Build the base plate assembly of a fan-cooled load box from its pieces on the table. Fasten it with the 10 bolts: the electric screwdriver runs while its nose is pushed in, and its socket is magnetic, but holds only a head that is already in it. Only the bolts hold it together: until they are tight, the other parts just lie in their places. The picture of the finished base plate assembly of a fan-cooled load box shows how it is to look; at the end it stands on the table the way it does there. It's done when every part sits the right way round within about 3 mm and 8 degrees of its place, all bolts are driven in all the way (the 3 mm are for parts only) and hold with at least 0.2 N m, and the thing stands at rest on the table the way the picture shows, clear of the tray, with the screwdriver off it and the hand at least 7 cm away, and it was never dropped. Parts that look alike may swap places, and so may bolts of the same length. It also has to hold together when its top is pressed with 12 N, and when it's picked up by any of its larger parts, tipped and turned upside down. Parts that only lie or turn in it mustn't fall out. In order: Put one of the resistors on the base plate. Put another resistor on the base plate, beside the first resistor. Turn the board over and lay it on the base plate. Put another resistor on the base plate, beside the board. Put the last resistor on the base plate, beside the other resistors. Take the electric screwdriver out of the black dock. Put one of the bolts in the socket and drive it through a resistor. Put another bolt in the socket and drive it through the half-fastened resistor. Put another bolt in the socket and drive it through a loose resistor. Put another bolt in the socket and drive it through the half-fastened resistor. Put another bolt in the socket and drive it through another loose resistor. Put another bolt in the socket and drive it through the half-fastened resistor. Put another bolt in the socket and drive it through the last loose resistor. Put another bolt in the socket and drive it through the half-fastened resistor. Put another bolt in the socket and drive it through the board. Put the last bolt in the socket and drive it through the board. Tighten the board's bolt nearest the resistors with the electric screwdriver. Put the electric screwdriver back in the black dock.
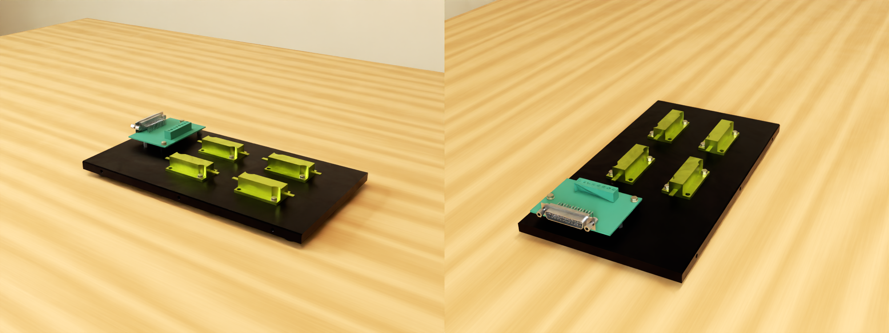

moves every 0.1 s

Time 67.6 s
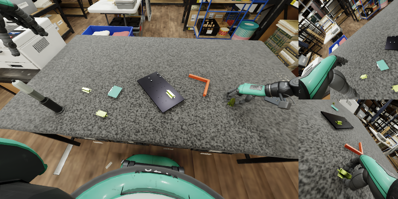C556 R616623327496600503424495565022t515529624i524566625m507566625r490540566l479539559e625549235 L406541332500600500489500401096t515512623i521394624m504394625r487393622l472396602e376549252

Rt501511497i499495498m500496498l501500497
Rt501510497i500495499m500496499r500500497
Rm500497499r500500497l501501497
Ri500497500r500500497
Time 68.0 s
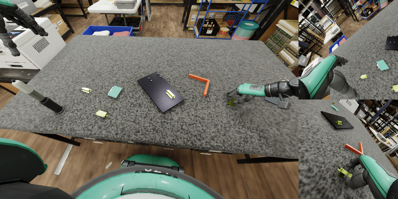C556 R616623327496600503424495565011t516537622i524562625m507563624r490540562l479540556e625549235 L406541332500600500489500401096t515512623i521394624m504394625r487393622l472396602e377549252

Rm499497499r500500497l500500498
Rt500505499i499496499r500500497l500500498
Rl500500498
Rr500501497l500501498
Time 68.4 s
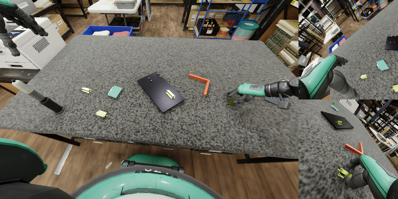C556 R616623327496600503424495565010t515536623i523561625m506563624r490540559l479540553e625549235 L406541332500600500489500401096t515512623i521394624m504394625r487393622l472396602e377549252

Rt501506498m500497499l500501498
hold
Rr500501499l500501499
Ri500496499
Rr499501499l500501499
Rr499501499
Rr499502499
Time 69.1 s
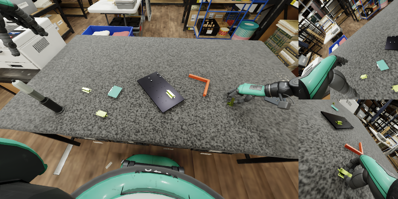C556 R616623327496600503424495565010t516537623i524561625m506562624r490543556l478542551e625549235 L406541332500600500489500401096t515512623i521394624m504394625r487393622l472396602e376549252

hold
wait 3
R500499500m500497500
R500496500
R499492501
